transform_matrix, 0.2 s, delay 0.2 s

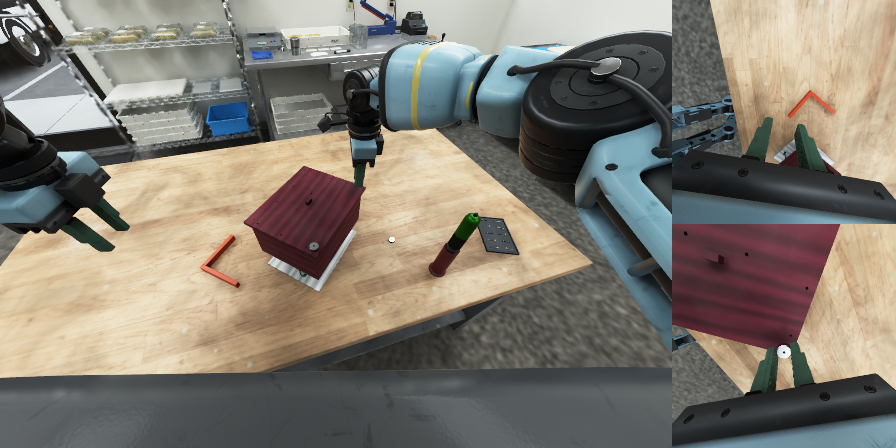R 624 -65 991, 0 0 -100, 100 0 0, 19. L 398 369 1060, 0 0 -100, 100 0 0, 32. Base. Camera 168 -1 1355, 64 -1 -77, -1 -100 0
right matrix: -0.001 1.000 -0.005 0.624 1.000 0.001 0.004 -0.065 0.004 -0.005 -1.000 0.991; gripper: 0.019
left matrix: -0.003 1.000 0.000 0.398 1.000 0.003 -0.002 0.369 -0.002 0.000 -1.000 1.060; gripper: 0.032
base: 0.000 0.000 0.000

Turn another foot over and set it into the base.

right matrix: -0.002 1.000 -0.005 0.623 1.000 0.002 0.004 -0.066 0.004 -0.005 -1.000 0.980; gripper: 0.000
